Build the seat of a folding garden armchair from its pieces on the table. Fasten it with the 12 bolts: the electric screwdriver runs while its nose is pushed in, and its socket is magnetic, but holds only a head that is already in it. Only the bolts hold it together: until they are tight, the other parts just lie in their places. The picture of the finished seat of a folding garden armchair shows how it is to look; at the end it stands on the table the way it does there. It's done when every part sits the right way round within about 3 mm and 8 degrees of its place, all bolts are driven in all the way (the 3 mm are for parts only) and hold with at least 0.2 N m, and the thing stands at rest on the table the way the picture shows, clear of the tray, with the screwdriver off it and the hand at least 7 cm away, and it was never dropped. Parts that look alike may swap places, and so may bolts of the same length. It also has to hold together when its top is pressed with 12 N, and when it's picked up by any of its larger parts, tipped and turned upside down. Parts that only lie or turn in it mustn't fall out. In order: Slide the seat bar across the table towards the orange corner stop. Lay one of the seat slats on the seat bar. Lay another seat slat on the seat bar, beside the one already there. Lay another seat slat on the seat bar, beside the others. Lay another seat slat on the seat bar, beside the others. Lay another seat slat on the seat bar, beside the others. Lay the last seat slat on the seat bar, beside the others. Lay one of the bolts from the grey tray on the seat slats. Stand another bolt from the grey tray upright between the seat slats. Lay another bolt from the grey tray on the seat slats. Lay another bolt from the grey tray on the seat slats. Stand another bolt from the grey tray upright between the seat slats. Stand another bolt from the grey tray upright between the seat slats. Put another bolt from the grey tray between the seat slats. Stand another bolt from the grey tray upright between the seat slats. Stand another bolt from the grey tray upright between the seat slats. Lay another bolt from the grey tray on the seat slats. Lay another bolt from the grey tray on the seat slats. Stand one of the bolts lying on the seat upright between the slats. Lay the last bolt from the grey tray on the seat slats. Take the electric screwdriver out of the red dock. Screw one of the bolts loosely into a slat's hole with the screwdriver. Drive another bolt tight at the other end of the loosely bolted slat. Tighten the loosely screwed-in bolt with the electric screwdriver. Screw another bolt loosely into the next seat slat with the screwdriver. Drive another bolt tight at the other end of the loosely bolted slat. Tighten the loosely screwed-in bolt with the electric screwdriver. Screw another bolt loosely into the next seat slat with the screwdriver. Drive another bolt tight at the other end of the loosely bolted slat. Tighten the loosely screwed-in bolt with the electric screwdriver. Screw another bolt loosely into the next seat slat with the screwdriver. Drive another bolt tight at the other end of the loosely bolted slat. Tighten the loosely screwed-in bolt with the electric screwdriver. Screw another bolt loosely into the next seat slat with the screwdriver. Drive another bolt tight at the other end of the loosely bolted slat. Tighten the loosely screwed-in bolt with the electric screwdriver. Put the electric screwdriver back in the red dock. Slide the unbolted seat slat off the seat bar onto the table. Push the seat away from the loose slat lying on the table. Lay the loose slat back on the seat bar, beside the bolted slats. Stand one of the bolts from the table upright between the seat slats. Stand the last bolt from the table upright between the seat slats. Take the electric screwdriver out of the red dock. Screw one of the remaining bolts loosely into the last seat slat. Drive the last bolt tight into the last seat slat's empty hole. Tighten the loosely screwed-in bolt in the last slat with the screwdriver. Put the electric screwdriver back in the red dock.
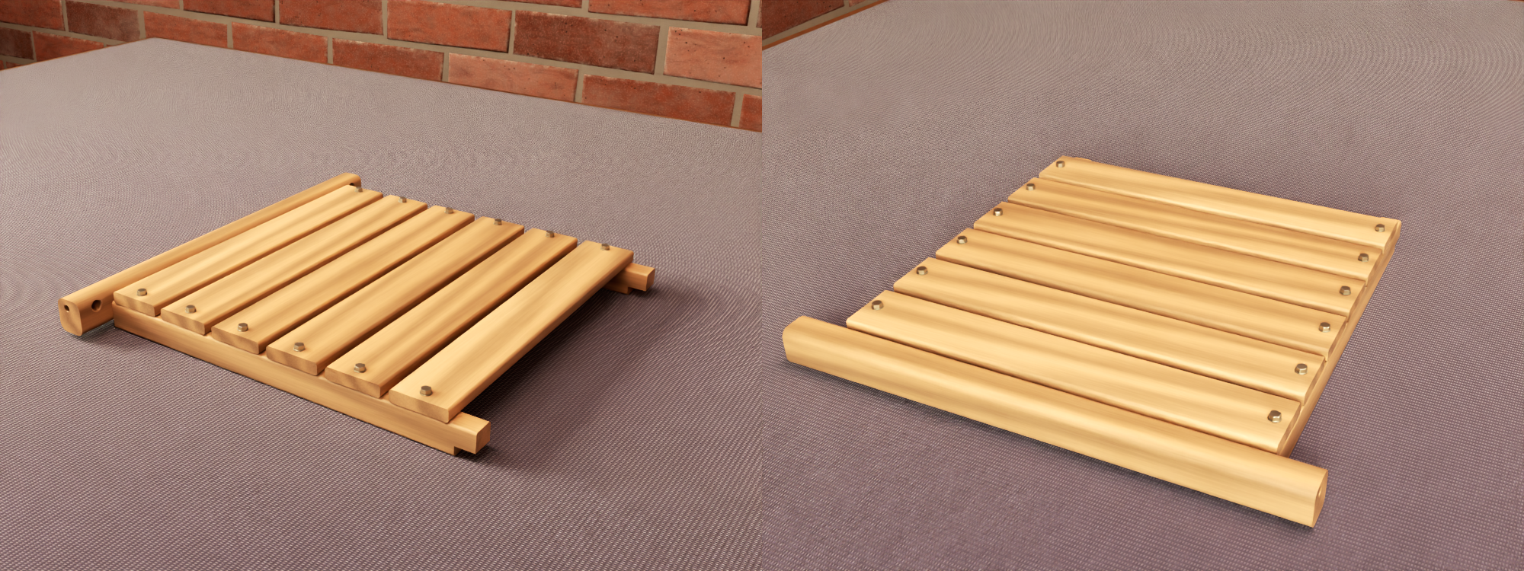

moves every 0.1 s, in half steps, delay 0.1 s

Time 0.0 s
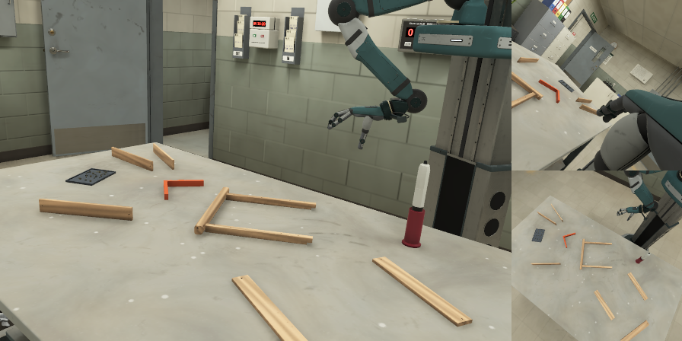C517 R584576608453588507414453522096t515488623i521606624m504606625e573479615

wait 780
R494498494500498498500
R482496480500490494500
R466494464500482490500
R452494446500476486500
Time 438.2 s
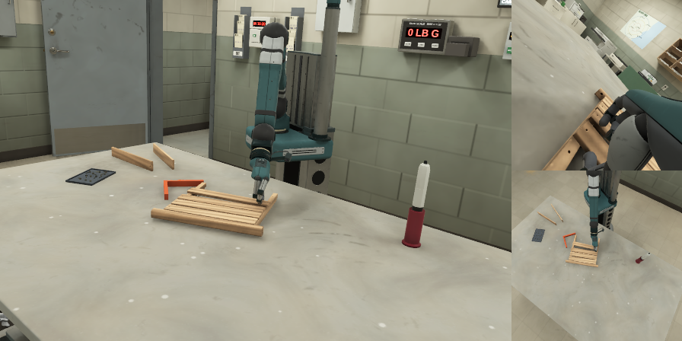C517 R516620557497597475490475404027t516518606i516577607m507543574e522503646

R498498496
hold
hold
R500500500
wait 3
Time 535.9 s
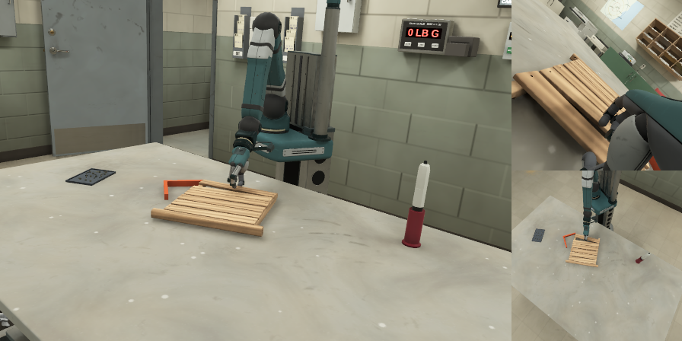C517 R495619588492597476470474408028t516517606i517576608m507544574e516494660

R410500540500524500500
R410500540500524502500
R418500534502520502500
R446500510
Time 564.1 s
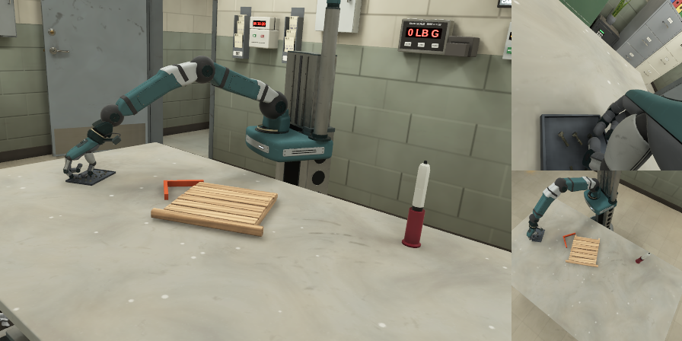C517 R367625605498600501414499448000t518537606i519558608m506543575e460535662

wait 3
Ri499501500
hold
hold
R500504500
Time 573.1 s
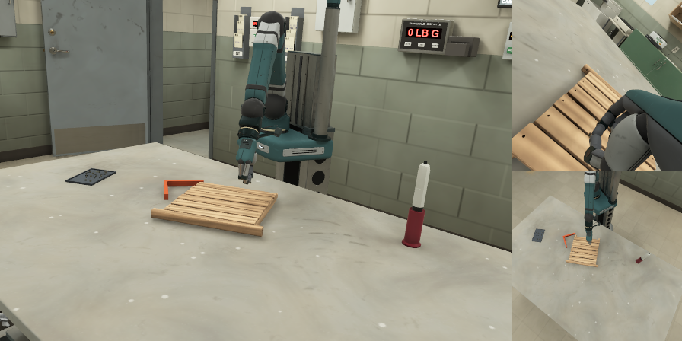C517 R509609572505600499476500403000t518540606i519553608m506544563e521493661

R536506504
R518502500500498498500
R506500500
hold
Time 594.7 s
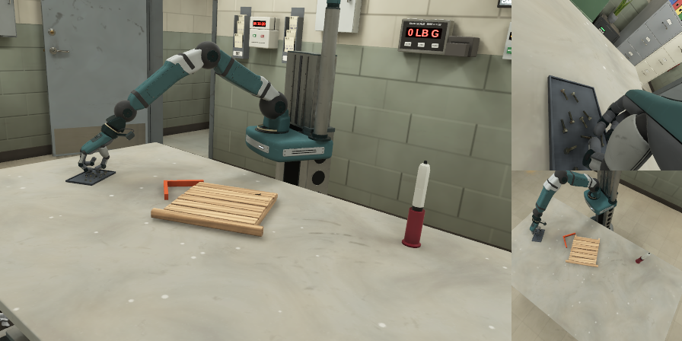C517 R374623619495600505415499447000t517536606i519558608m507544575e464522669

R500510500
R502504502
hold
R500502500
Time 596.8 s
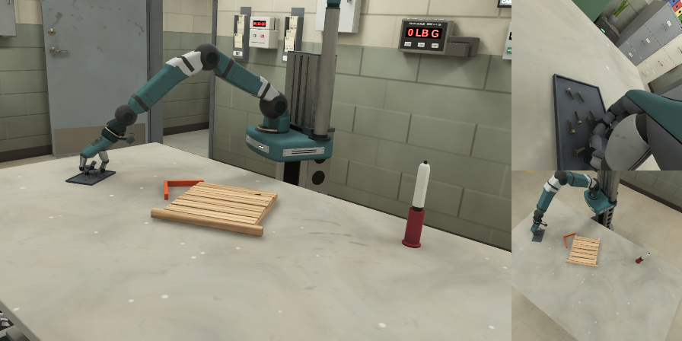C517 R374625619495600505415498447000t517540606i519554607m507544574e463523668

Rt501502498i501497498m500500497
hold
Rm500500497
Rt500503499i500497499m500500497
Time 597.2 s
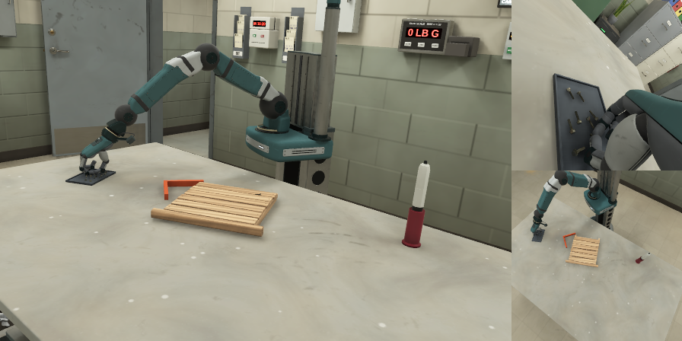C517 R374625619495600505415498447000t518540605i519553607m507544572e463523668

Rt500504499i500496499m500500497
Rm500500497
Rm500500497
Rm500500497
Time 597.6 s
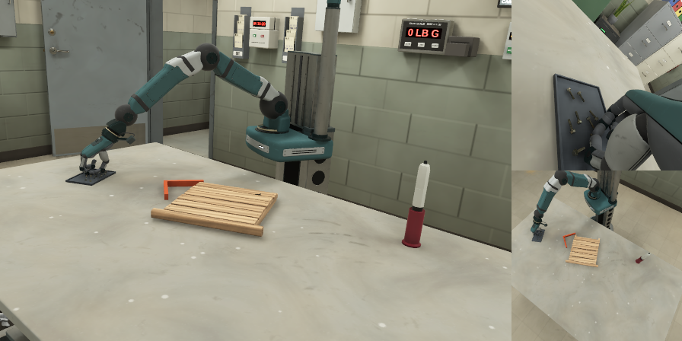C517 R374625619495600505415498447000t518540606i519553607m507544569e463523668

Rm500500497
R500506502m500500497
R500502500m500500497
R500498500m500501498
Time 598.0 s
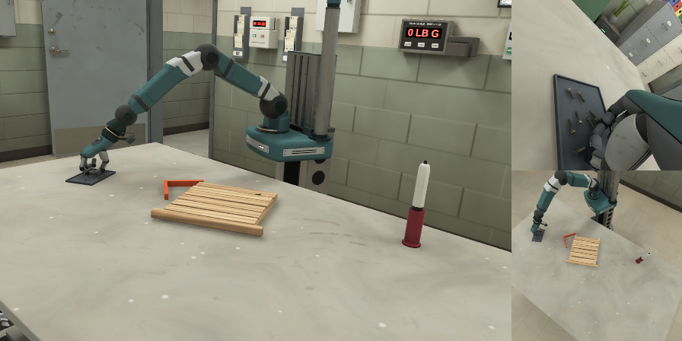C517 R374625619495600505415498447000t518540606i519553607m507544564e463523668

R500492502
R500486502
R500480500
R500482500
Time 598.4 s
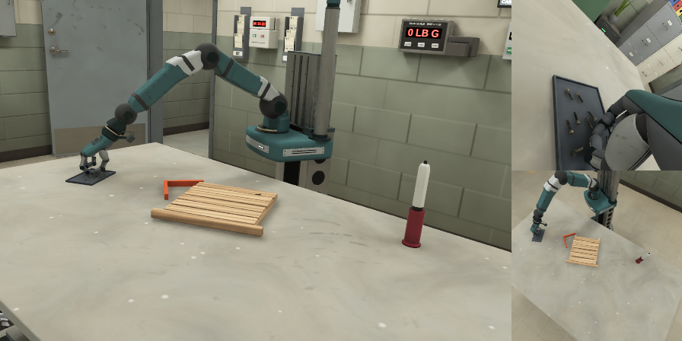C517 R374623619495600505415498447000t518540606i519553608m507545563e464522668

R500490500
hold
Ri501496497
hold
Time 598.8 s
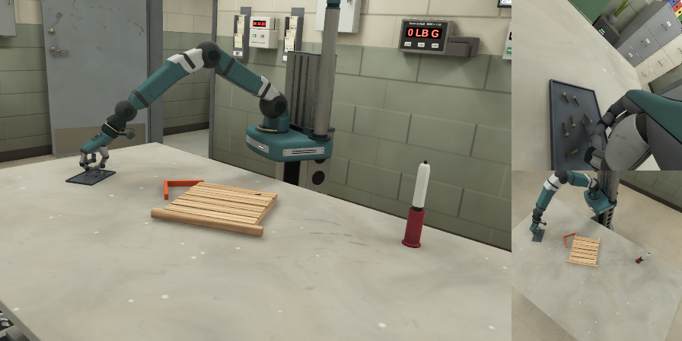C517 R374622619495600505415498447000t518540606i519553608m507545563e465521668

hold
hold
hold
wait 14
R500492500t500502499
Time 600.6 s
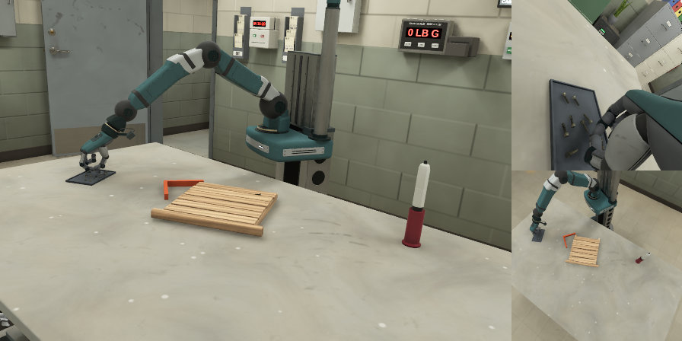C517 R374622619495600505415498447000t518540606i519553608m507545563e465521668

R502472500t500501499i500497498
R514456494500496500500i500498498m500500501
R540452478502492500500i500498499m500499502
R564462462502488500500t500501500i500499499m500499503
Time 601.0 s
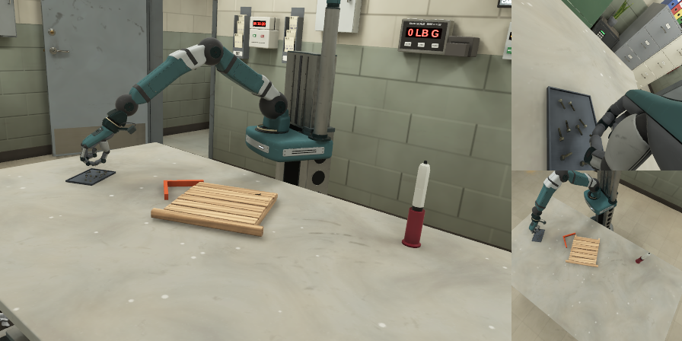C517 R377614617495600505417499444000t518540606i519553607m507545564e468516669

R580478452502486500500t500500501m500499503
R588490450502484500500m500500503
R592492448502484500500
R594490446500482498500t500501499m500500502
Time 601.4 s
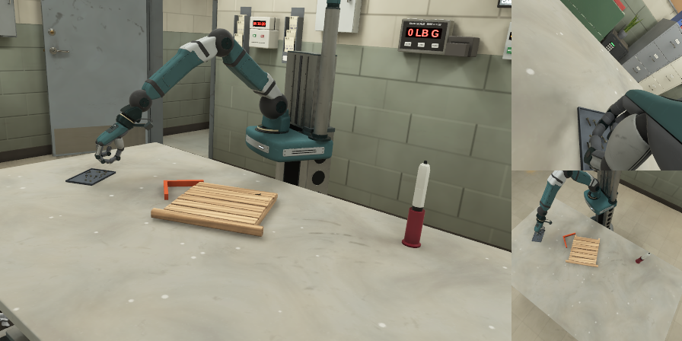C517 R392611609494600506423499436000t517540607i519553607m507544567e475510667

R594492448502482498500
R592494452502482500500i500499500m500500502
R590492456500482500500
R594492458500482500500
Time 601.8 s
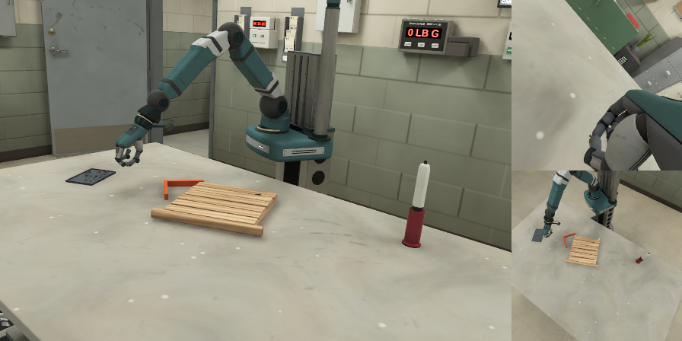C517 R411610599493600505432499427000t517539607i519553607m507544569e484504665

R596498460502482498500
R600504462502482498500
R602504468500480500500
R606504474500480500500
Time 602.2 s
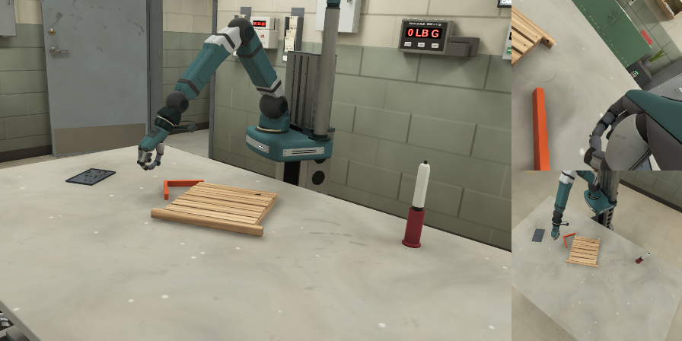C517 R430609592492600505442500419000t517540606i519553607m507544569e493500664

R608504478502480500500
R608504480502480498500
R608506482500480498500
R606506482500480500500
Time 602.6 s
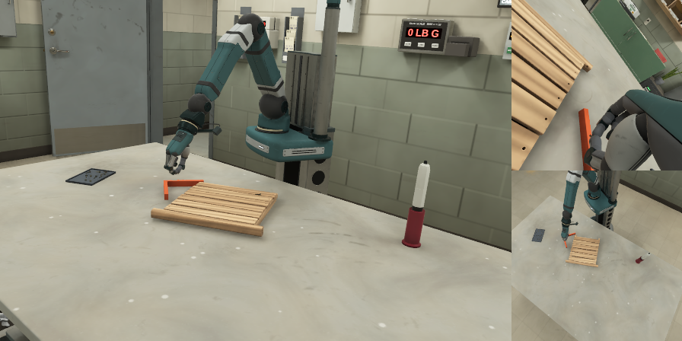C517 R455610587491599504456500410000t517540606i519553607m507544569e503495664

R604506484500478500500
R594510486502480500500
R574522490502486498500
R548528490500490498500
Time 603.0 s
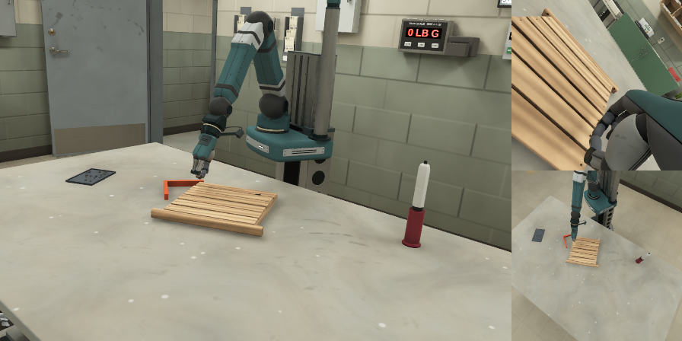C517 R471612585490599504468500405000t517540606i519553607m507544569e509493664

R524526494
R510518496
R502510498
R500506500
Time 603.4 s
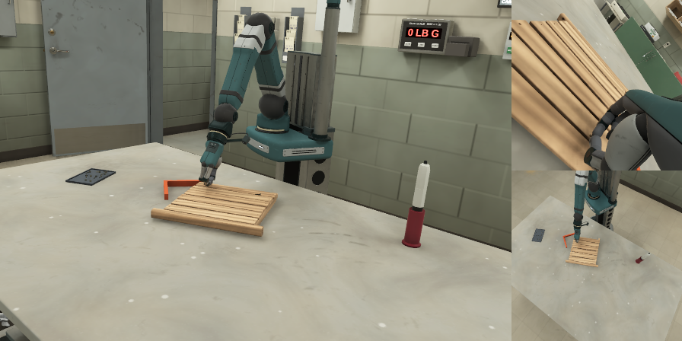C517 R476617584490599503470500405000t517540606i519553607m507544569e509495660

R500506500
R500506500
hold
hold
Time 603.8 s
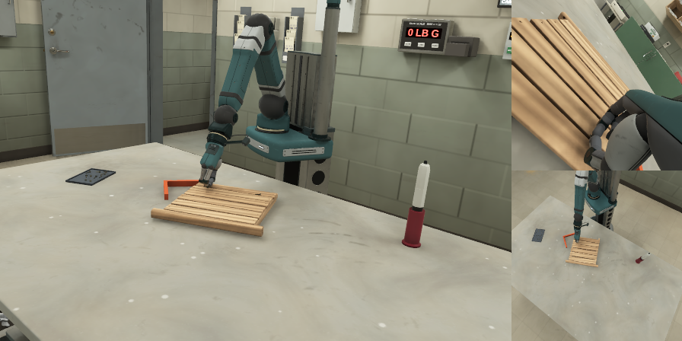C517 R476618584490599503470500405000t517540606i519553607m507544569e509496660

hold
hold
hold
R500500500500500500500
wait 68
Rt500501500i500499500
Rt500498500i500502500
Rt500496500i500504500
Rt500494500i499507500m500500501
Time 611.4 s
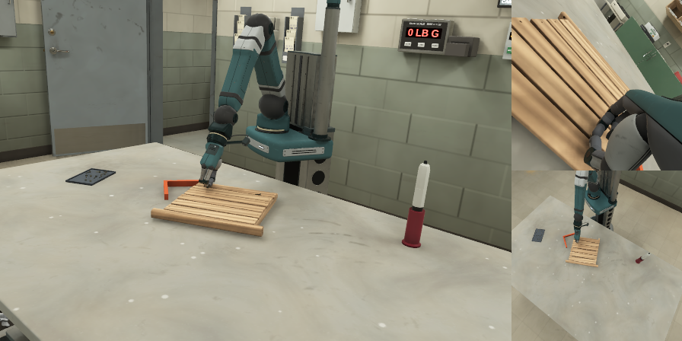C517 R476618584490599503470500405000t517539606i519553608m507544569e509496660

Rm500500502
Rm499500503
Rm499499503
Ri500501500m500500502
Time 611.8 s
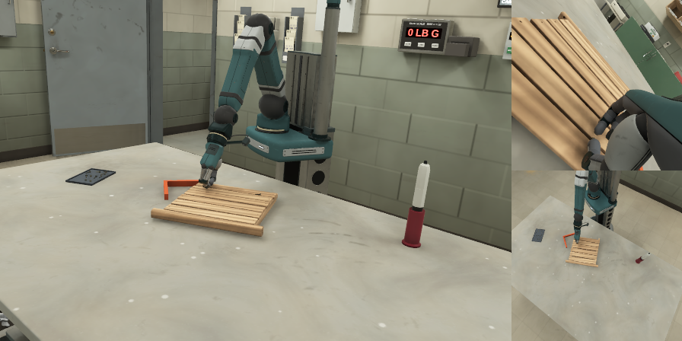C517 R476618584490599503470500405003t517534606i518560608m506544572e509496660

Rm500500502
R500492500
R502476498
R516466496500498498500
R546470486498498494500
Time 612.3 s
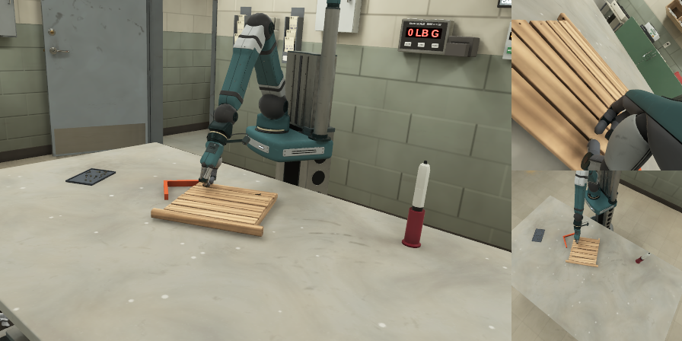C517 R476616584490599503470500405004t517533606i518561608m506544574e509495661

R574482480496496492500
R590490476496494490500
R594496476498494490500
R596496472498494488500
